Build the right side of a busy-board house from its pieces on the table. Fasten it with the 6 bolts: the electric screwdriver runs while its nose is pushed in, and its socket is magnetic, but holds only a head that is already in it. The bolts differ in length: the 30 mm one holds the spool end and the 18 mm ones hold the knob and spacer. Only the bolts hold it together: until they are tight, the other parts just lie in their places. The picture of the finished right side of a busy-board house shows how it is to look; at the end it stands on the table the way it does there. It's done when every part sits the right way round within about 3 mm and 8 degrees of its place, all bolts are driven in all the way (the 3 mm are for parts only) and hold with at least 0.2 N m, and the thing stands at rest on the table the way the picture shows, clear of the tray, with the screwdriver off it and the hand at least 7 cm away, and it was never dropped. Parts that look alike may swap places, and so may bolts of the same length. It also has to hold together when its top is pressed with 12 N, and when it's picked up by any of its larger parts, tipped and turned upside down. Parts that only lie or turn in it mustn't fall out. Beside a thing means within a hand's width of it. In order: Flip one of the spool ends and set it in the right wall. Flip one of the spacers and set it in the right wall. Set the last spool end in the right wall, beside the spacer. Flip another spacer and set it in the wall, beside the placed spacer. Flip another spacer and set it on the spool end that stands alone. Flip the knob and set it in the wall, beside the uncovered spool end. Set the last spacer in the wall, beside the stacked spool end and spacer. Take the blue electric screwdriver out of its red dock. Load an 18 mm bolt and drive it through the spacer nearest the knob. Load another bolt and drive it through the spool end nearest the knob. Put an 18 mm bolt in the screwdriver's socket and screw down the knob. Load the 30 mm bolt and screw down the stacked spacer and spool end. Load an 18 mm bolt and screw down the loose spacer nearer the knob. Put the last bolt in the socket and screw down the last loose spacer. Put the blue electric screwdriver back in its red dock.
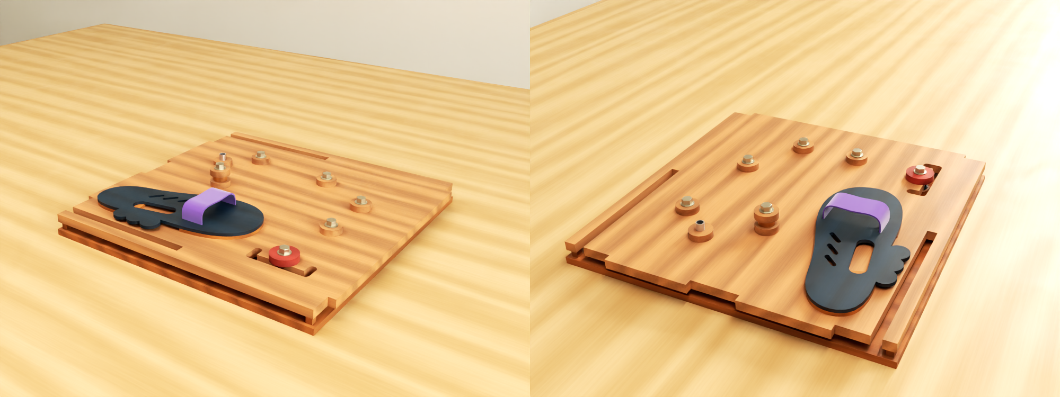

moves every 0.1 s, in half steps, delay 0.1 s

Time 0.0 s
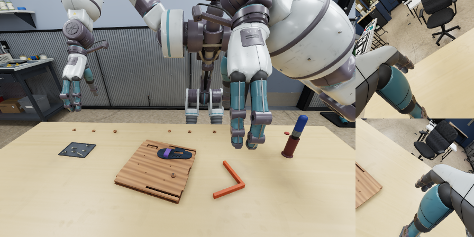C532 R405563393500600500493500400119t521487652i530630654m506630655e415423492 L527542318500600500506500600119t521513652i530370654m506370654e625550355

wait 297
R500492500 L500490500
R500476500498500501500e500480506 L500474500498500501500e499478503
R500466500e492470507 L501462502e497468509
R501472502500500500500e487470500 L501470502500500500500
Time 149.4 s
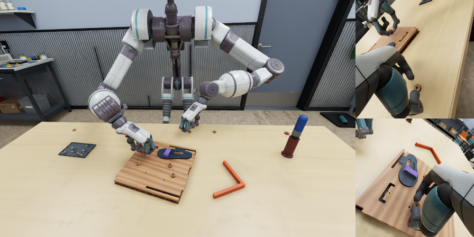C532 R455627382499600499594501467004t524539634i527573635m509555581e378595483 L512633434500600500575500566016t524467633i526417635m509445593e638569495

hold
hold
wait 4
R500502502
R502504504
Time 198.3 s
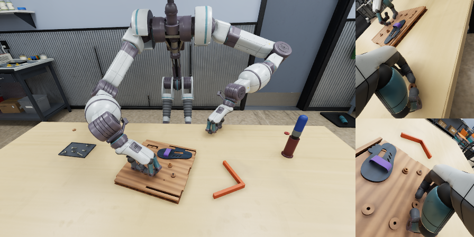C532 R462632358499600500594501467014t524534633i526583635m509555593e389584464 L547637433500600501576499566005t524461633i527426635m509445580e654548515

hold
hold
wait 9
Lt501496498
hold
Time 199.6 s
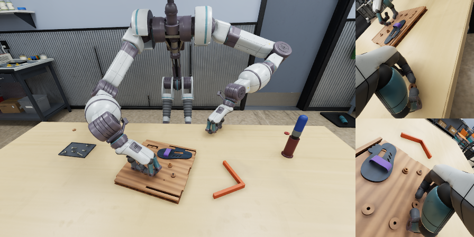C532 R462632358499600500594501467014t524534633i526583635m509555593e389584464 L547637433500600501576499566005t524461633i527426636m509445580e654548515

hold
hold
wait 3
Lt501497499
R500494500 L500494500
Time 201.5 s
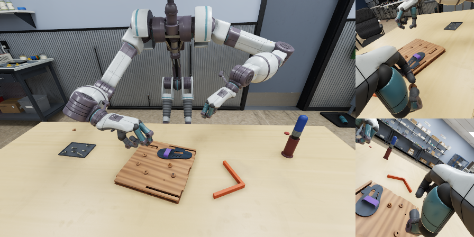C532 R462597362543590492586456475018t524531633i526585635m509555593e382589473 L531602419467593515564510576005t525461634i527426635m509445580e651550505

R497452512493494464500 L455452455514488529500
R497452512493494464500 L455454455514488531500
R499452512493496464500e517524515 L457452453514486531500
R501452510493496464500 L457452455514486529500
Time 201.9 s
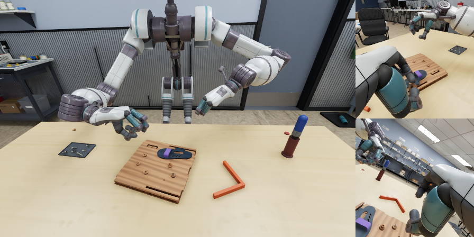C532 R462585365565575489573434481018t524531633i526585635m509555593e385594476 L520591410446581521553515583005t525461634i527426635m509445580e644559499

R499454510493494464500 L455454457514486529500e472534470
R499454510493494464500 L455456459512486529500
R499452510493496464500 L453456459512488529500
R499450512493496464500 L453456459514488529500
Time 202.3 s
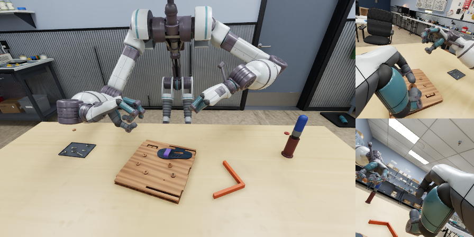C532 R462573367582556488554417487018t524531633i526585635m509555593e392599478 L509580401428565522541515590005t525461634i527426635m509445580e637567492

R499452512493494464500 L457456459514486529500
R501454512493494464500 L457454459514486529500
R503454510493494464500 L455456457514486531500
R503452510493494464500e548514499 L453458457514486531500
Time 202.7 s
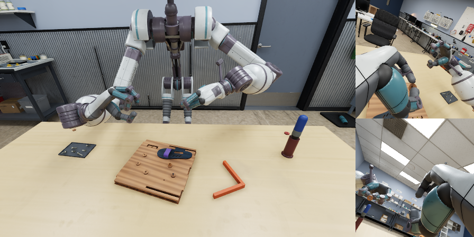C532 R463561370594532489531405493018t524531633i526585635m509555593e402604478 L498569391413545521530513595005t525461634i527426635m509445580e629575485

R503452510493496464500 L453458457512486529500
R507456510494496466500 L451456457512486529500
R521466509496496472500 L449456460514486529500
R534474504497496480500 L451456461514486529500
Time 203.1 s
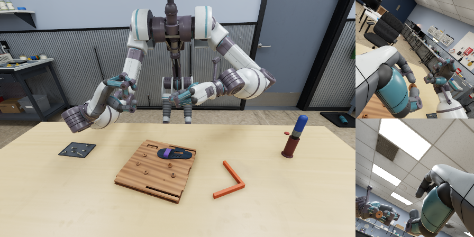C532 R464550372599507491507400499018t524531633i526585635m509555593e413607478 L487558382404523516518508598005t525461634i527426635m509445580e618582479

R540488499499498490500 L455462465512486525500
R532498498 L462468471512488521500
R516500499 L470474478509492517500
R504500502 L481482487505494512500
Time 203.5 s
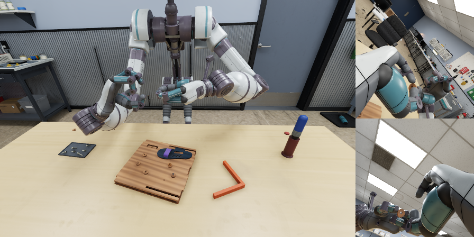C532 R471547372600501492501400500018t524531633i526585635m509555593e418607477 L478549374401504509509501600005t525461634i527426635m509445580e607588474

L494492494
L500498498500498502500
hold
hold
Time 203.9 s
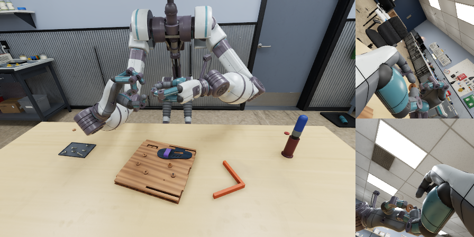C532 R471547373600501492501400500018t524531633i526585635m509555593e418607478 L477547373400500507507500600005t525461634i527426635m509445580e606589474

hold
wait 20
Rt500501500i500499500
R506500500
R516500499t500503499i500497499m500500498
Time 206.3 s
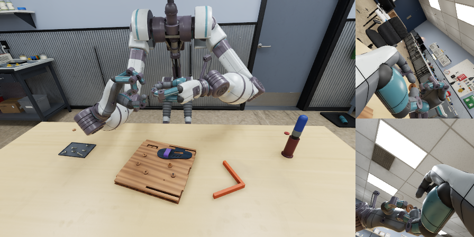C532 R472547372600501492501400500018t524532633i526585635m509555593e419607478 L477547373400500507507500600005t525461634i527426635m509445580e606589474

R522500500t500503499i500497499m500499496e506502500
R524500502t500503499i500497499 Le504496498
R520502501t500502500m500500496
R516500501t500502500i500498500m500500496
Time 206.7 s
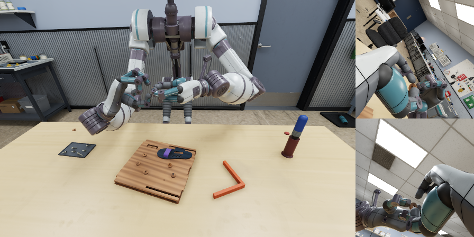C532 R476548373600501492501400500012t524535632i526581634m509554588e420608478 L477547373400500507507500600005t525461634i527426635m509445580e606589473

R510500499t500499501i500501501m500500505
R508500499
hold
Rt500499500
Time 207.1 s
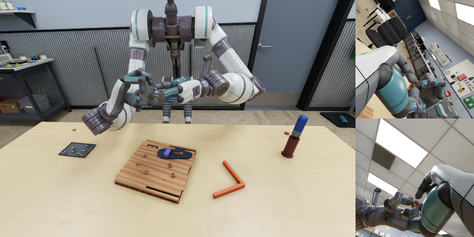C532 R478548372600501492501400500013t524535633i526582635m509554593e422608478 L477547373400500507507500600005t525461634i527426635m509445580e606589473

Rt500502500i500498500 Lt500497498
Ri500498499m500500499
Rt500503499i500497499m500499496
Rt500503499
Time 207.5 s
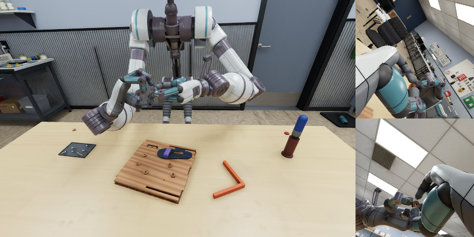C532 R478548373600501492501400500010t524536633i526580634m509554591e422608478 L477547373400500507507500600005t524461633i527426635m509445580e606589473

Rm500500496
Ri500499500m500500496
Rt500501500i500498500m500500496
Rt500501500m500500496
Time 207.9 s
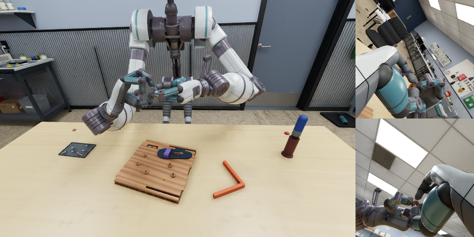C532 R478548373600501492501400500006t525539632i526578634m509553586e422608478 L477547373400500507507500600005t524461633i527426635m509445580e606589473

Rt500502500i500498500m500500496
Ri500498500m500501497
Rt500502500m500501498
Rt500502500i500498500m500502498
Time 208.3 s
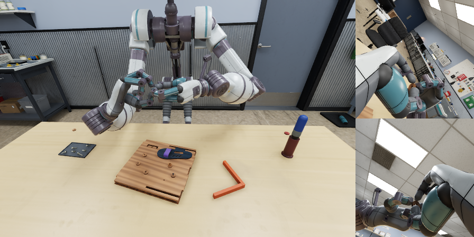C532 R478548373600501492501400500004t524540632i527576634m509554582e422608478 L477547373400500507507500600005t524461633i527426635m509445580e606589473

Rt500503500m500501499
Rt500503499
Ri500498499
Rt500503499
